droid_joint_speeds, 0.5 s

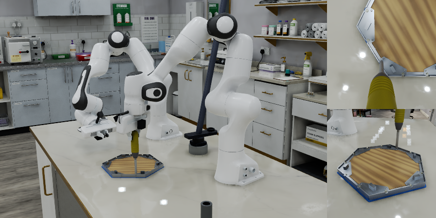R joints -57 36 47 141 49 60 26, 434 -233 100, -20 94 -26, 98 21 0, 9. L joints -20 -13 53 152 21 35 -45, 424 136 194, 3 -5 -100, -87 -49 0, 33. Camera 1062 1658 707, -45 -86 -23, -89 46 -2

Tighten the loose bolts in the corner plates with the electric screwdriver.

[0.00, 0.00, 0.00, 0.00, 0.00, 0.00, 0.00, 0.88, 0.02, -0.04, -0.03, -0.01, 0.03, 0.04, -0.02, 0.66]
